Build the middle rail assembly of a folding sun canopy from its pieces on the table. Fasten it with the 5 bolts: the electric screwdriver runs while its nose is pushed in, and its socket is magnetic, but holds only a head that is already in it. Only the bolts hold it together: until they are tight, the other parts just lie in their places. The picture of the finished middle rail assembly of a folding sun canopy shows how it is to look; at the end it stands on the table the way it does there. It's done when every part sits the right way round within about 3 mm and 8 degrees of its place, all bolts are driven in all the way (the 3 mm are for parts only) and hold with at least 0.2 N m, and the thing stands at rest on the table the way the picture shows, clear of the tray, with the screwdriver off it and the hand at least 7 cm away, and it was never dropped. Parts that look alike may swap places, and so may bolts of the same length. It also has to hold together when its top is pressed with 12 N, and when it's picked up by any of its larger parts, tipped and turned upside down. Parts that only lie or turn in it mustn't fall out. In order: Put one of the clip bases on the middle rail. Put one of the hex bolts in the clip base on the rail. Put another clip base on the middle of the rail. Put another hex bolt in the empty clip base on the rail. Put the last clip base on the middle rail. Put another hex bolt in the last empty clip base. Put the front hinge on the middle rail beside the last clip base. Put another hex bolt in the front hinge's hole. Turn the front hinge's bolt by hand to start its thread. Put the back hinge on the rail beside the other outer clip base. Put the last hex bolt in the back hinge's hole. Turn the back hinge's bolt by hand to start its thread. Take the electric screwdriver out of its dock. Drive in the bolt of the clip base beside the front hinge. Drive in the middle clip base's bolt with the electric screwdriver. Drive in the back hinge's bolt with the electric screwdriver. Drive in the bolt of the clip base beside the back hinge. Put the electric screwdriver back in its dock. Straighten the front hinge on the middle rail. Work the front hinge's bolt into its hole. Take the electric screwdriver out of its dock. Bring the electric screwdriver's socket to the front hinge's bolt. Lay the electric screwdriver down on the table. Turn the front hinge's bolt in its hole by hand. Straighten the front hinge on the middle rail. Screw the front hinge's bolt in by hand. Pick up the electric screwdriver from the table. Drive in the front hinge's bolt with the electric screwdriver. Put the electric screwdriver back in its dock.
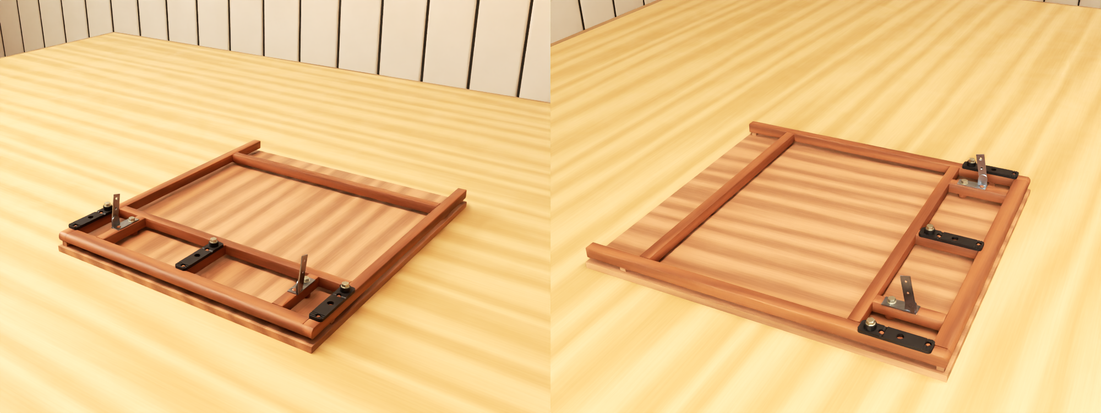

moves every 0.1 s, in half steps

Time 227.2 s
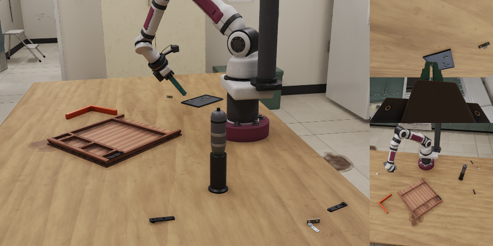C519 R498608649552580532465486593006

R422492419495474530500
R425490417493474529500
R425490415491474529500
R430492410487474528500
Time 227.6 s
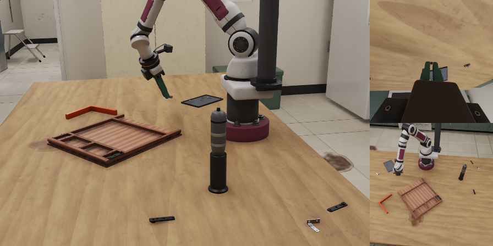C519 R482606632528589537451480585006

R437494408486476527500
R440494404484474527500
R443496401482474525500
R445498399481474522500
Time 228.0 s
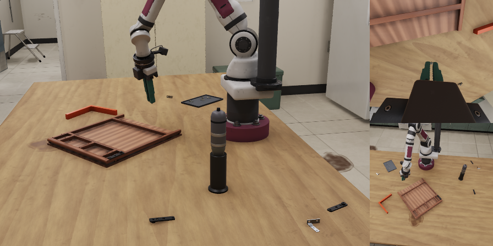C519 R470605612505595531440478577006

R448500396479476522500
R454500395475476521500
R459500392473474519500
R464500387474474517500
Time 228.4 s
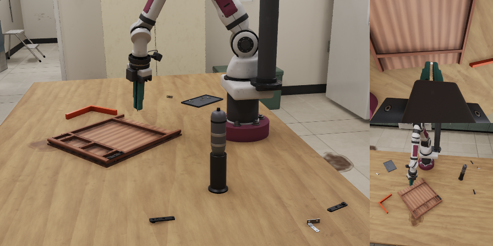C519 R461605590488598515430481568006

R469500384472474514500
R475500384471474512500
R480502383469474509500
R484502380470474507500
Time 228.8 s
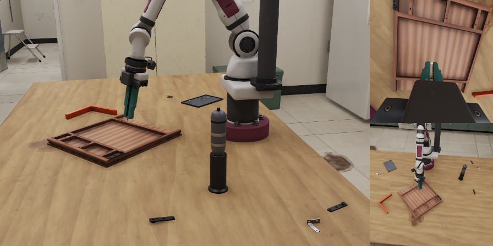C519 R456605567480598494420487558006

R489502378468474505500
R495500380467472503500
R496500382467472501500
R500506393469476499500
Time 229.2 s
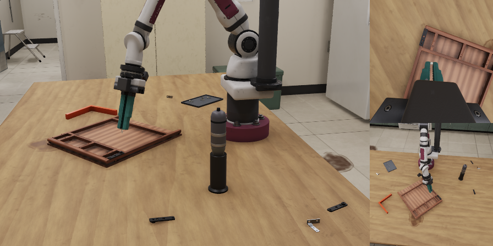C519 R455606543482594472410496544006

R504514411474478498500
R505518433478484499500
R504520456484490498500
R501518478
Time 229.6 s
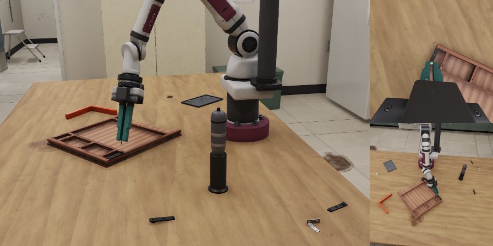C519 R456610531487590459406502535006

R499514494
hold
R500502500
hold
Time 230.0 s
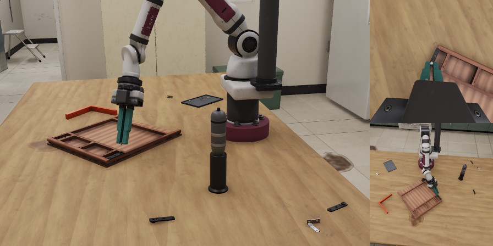C519 R456611531487590458406502535006

R500502500500498500500
hold
R500500500
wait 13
R498504500
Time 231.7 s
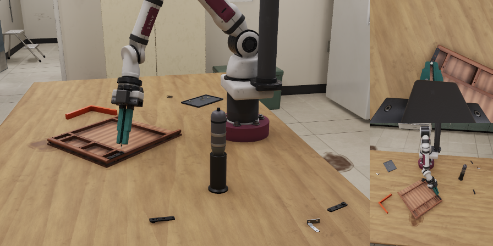C519 R456611531487590458406502534006

R498508498
R498508498
R498506498498500500500
R498506500
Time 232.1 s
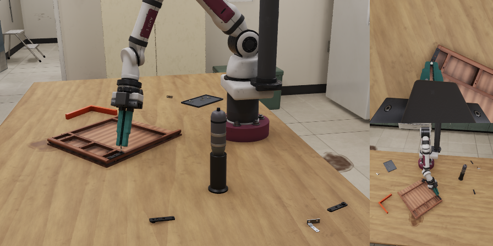C519 R456613530487590458406503534006

R498506500
R500504500
R500504500
hold
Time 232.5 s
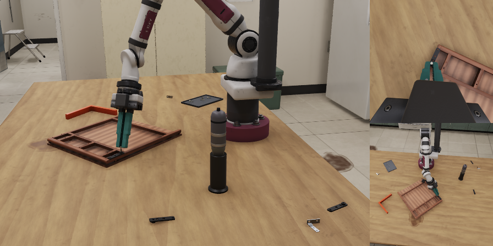C519 R456614530487590458406503534006

R500502500
hold
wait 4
R500502500
hold
